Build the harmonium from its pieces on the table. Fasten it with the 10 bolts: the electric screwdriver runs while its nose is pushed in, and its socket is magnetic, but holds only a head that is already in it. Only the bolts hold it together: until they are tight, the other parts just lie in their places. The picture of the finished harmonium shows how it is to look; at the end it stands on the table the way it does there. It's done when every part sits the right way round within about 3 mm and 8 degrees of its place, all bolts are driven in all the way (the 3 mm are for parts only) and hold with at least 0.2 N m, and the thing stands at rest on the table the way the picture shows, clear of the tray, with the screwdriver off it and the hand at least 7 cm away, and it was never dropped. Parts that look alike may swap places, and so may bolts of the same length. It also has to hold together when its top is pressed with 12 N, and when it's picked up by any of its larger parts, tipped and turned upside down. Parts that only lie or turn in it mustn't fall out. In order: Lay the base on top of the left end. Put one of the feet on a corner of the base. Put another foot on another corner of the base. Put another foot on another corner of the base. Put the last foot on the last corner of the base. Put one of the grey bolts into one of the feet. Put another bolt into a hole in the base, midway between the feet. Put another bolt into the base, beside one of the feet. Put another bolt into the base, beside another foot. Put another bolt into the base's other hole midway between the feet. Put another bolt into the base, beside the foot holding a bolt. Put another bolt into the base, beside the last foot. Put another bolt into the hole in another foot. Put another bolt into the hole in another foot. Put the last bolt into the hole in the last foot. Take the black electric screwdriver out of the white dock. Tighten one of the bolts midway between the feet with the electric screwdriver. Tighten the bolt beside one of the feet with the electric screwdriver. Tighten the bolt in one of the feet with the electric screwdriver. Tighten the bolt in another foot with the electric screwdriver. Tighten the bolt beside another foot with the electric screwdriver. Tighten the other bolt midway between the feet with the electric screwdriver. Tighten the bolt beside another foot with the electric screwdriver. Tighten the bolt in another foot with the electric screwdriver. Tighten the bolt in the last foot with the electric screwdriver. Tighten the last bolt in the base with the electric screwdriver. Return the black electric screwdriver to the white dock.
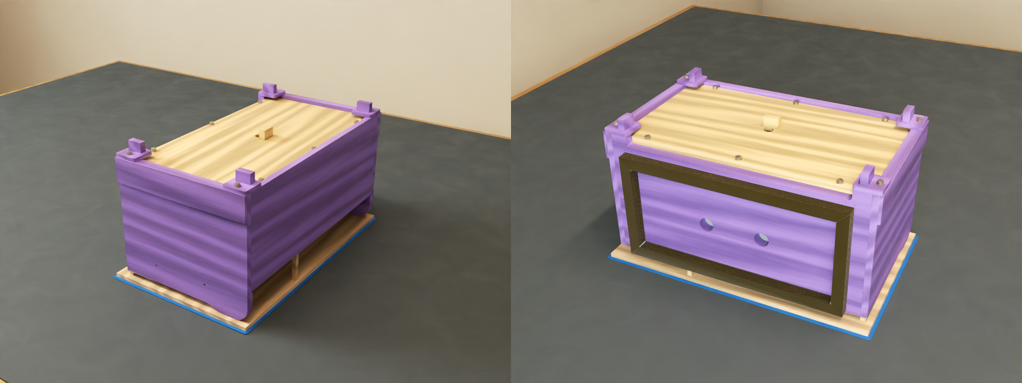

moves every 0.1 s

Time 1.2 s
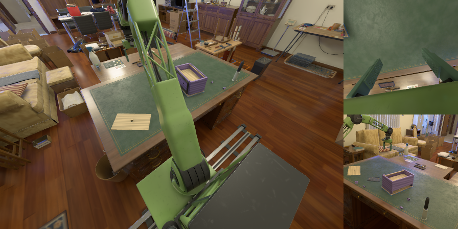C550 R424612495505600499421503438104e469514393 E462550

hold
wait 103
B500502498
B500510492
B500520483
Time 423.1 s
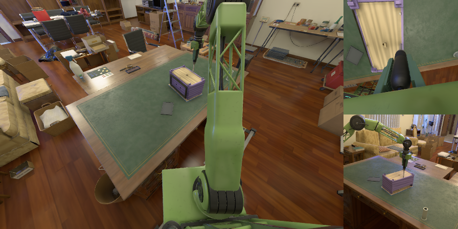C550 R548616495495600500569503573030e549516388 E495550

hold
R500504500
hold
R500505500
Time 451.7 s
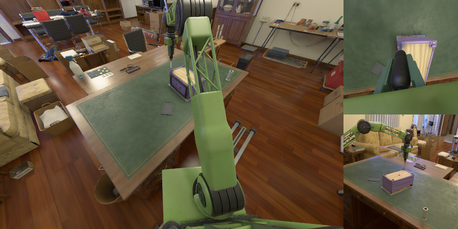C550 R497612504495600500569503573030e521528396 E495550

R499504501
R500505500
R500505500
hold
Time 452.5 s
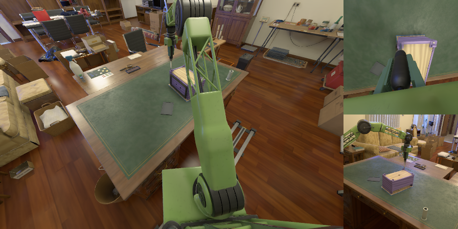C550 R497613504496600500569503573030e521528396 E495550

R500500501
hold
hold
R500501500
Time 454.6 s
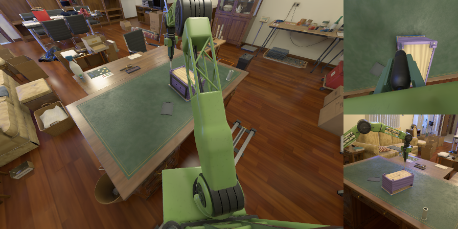C550 R497613504495600500569503573030e521528396 E495550

hold
R500504500
hold
hold
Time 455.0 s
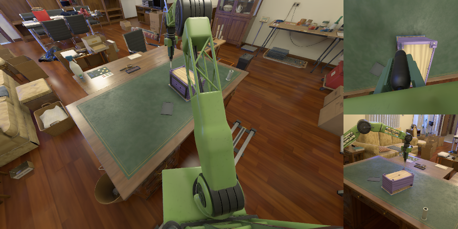C550 R497614504495600500569503573030e521528396 E495550

R500504500
hold
hold
R500504500
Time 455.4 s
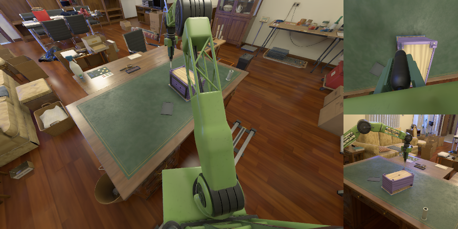C550 R497614504495600500569503573030e521528396 E495550

hold
hold
R500505500
hold
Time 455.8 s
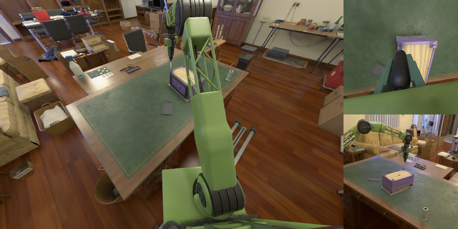C550 R497614504495600500569503573030e521528396 E495550

hold
hold
hold
hold
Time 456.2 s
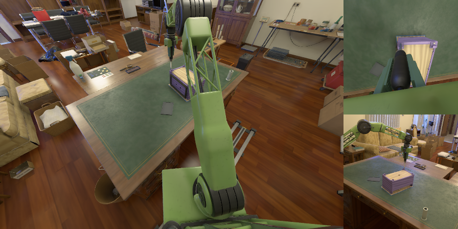C550 R497614504495600500569503573030e521528396 E495550

hold
R500505500
hold
hold
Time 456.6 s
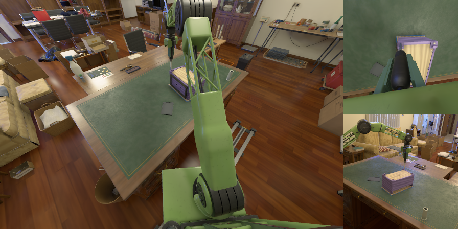C550 R497614504495600500569503573030e521528396 E495550

R500505500
hold
hold
hold
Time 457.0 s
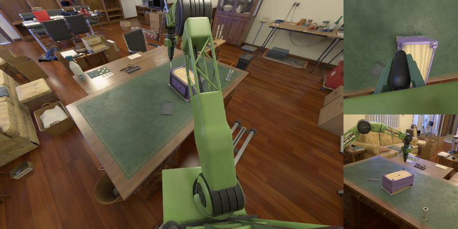C550 R497614504495600500569503573030e521528396 E495550

hold
hold
hold
hold
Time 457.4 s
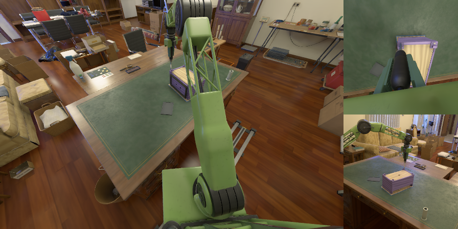C550 R497614504495600500569503573030e521528396 E495550

hold
hold
hold
hold
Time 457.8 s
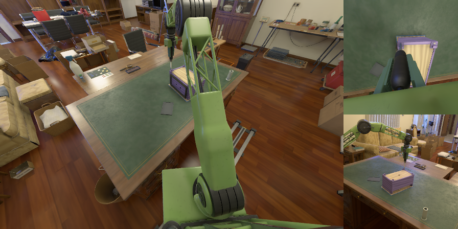C550 R497615504495600500569503573030e521528396 E495550

hold
hold
hold
hold
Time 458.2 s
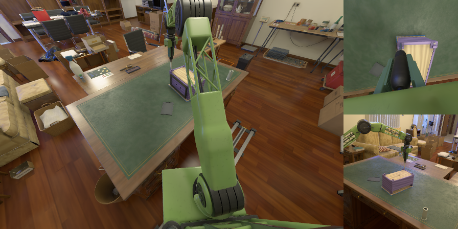C550 R497615504495600500568503573030e521528396 E495550

hold
hold
hold
hold
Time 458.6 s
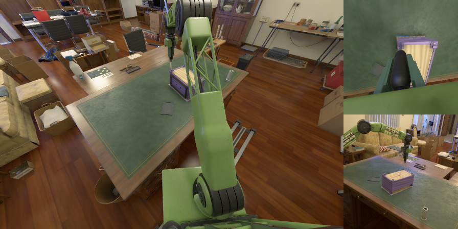C550 R497615504495600500569503573030e521528396 E495550

hold
hold
hold
hold
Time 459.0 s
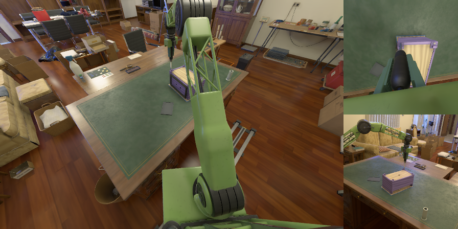C550 R497615504495600500569503573030e521528396 E495550

hold
hold
R500500500
R501494500
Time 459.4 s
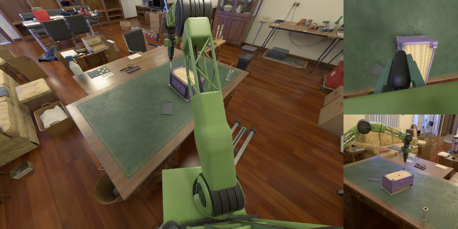C550 R497614504495600500569503573030e521528396 E495550

R502490497
R505487493
R510489485
R514498480
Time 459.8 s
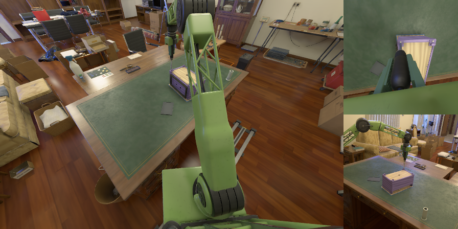C550 R499610501495600501569503573030e523523392 E495550

R512505483
R506507491
R501507497
R500506499
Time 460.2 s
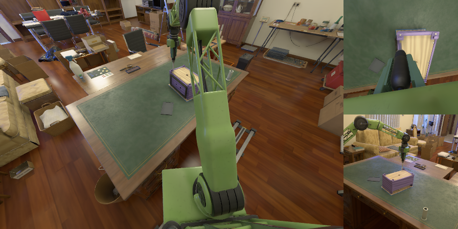C550 R503613496496600500569503573030e525520389 E495550

R500504499
R500503500
R500503500
R500504500
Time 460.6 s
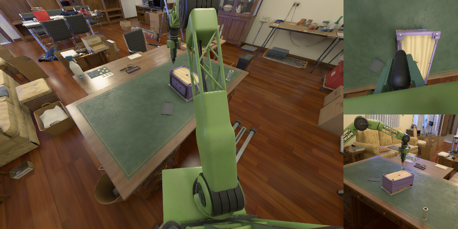C550 R503615496496600500569503573030e525520390 E495550

R500505500
R500504500
hold
hold
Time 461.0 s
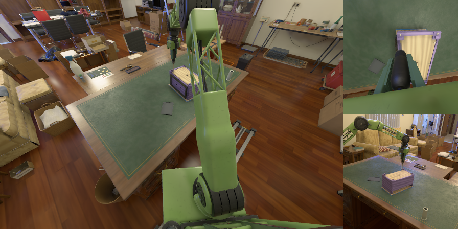C550 R503615496495600500569503573030e525520390 E495550

hold
R499502500
R499500500
R500499501
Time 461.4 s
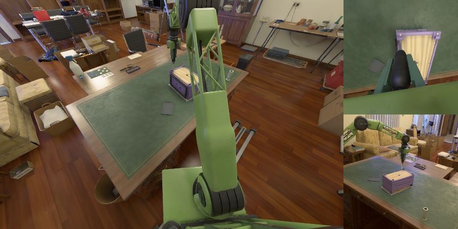C550 R502615496496600500569503573030e525520390 E495550

R500500501
hold
hold
hold
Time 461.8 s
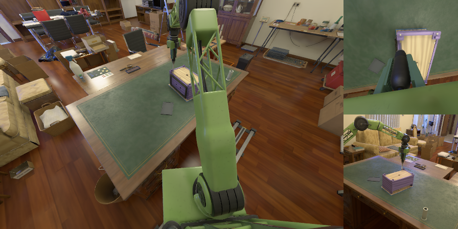C550 R503615496496600500569503573030e525520390 E495550

hold
hold
hold
hold
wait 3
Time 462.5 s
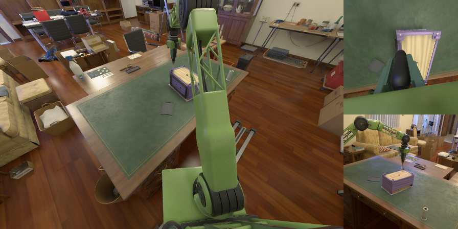C550 R502615496496600500569503573030e525520390 E495550

hold
R500502500
R500504500
R500505500
hold
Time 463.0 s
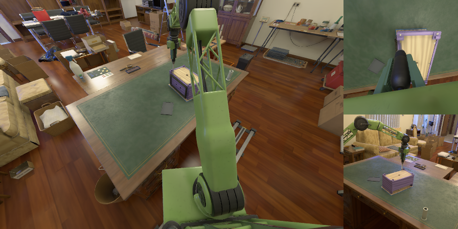C550 R503616496496600500569503573030e525520390 E495550

R500504500
hold
hold
hold
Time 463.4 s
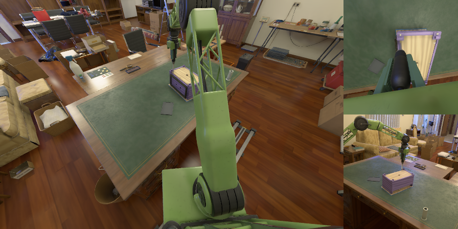C550 R503616496496600500569503573030e525520390 E495550

R500504500
hold
R500504500
hold
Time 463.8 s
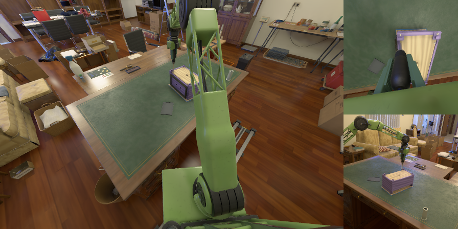C550 R503616496496600500569503573030e525520390 E495550

hold
R500504500
hold
R500504501
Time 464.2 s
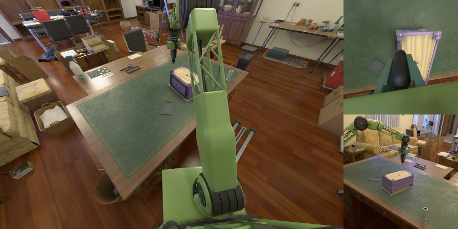C550 R503616496496600500569503573030e525520390 E495550

hold
hold
R500504500
hold
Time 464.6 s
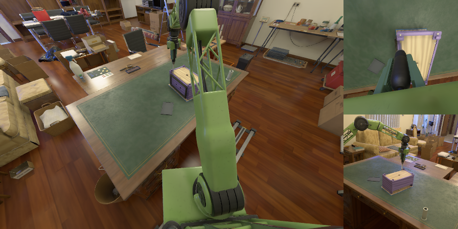C550 R503616496496600500569503573030e525520390 E495550

hold
hold
hold
hold
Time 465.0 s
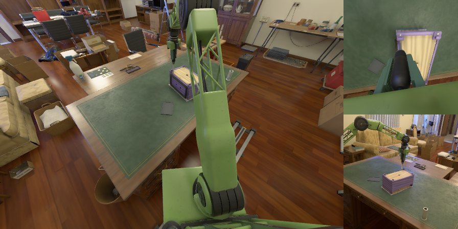C550 R503616496496600500569503573030e525520390 E495550

hold
R500504500
R500505500
hold
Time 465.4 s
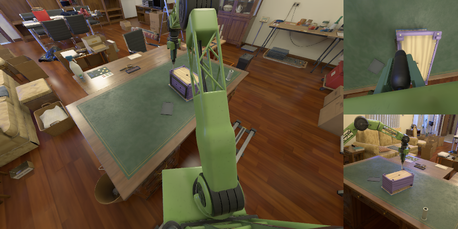C550 R503616496496600500569503573030e525520390 E495550

R500505501
hold
hold
R500504500
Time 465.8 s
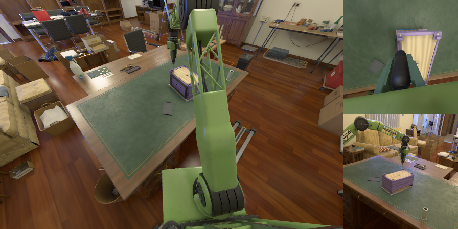C550 R503617496496600500569503573030e525521390 E495550

hold
hold
hold
hold
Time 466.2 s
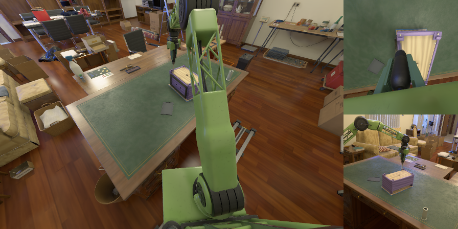C550 R503617496496600500568503573030e525521390 E495550

R500504500500500500500
hold
hold
hold
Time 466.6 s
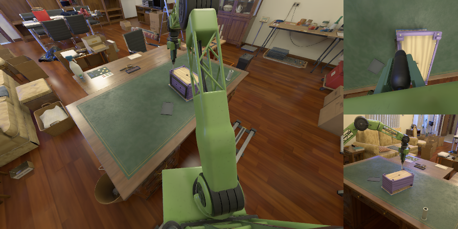C550 R503617496496600500568503573030e525521390 E495550

hold
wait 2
R500499501
R500494500
R501489499
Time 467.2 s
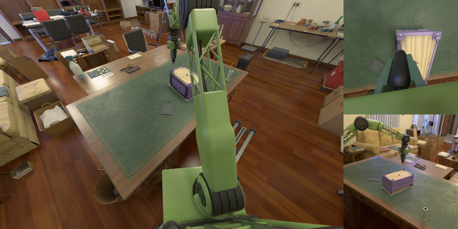C550 R503616496496600500568503573030e525520390 E495550

R504482495
R512480483
R519484471
R525490462
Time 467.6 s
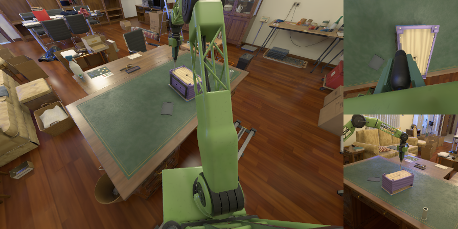C550 R507609489496600500568503573030e528513383 E495550

R526498460
R522505466
R516508476
R509511487
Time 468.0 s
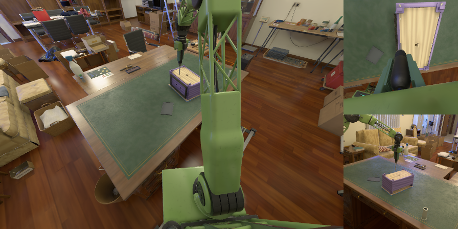C550 R517611475495600500568503573030e533503373 E495550

R504510494
R501507498
R501505500
R501503500
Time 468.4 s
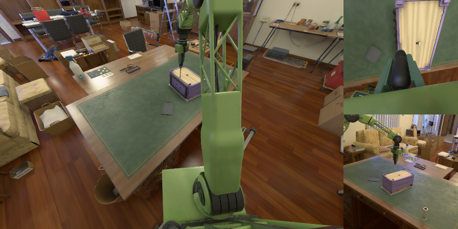C550 R518614473496600500568503573030e534503373 E495550

R500502500
R500504500
R500506501
R500506500
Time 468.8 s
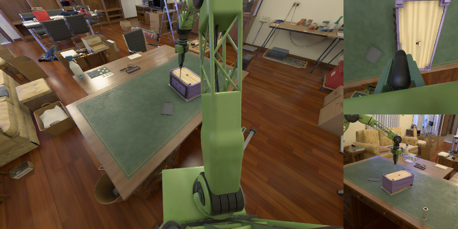C550 R518615473495600500568503573030e534503373 E495550

R500505500
hold
hold
hold
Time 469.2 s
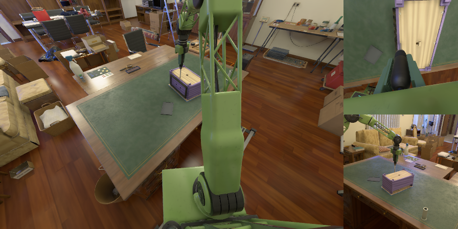C550 R518615473496600500568503573030e534503373 E495550

R500501500
R500500500
R500500500
hold
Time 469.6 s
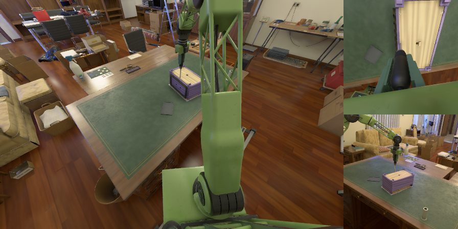C550 R518615473495600500568503573030e534503373 E495550

hold
R500501500
hold
hold
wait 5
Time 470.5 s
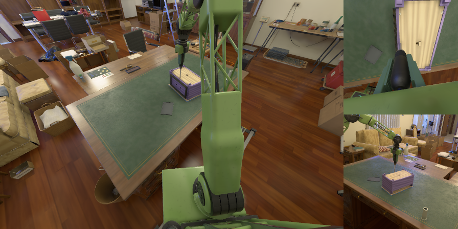C550 R518615473495600500568503573030e534503373 E495550

hold
R500502500
R500504500
R500505500
R500505500
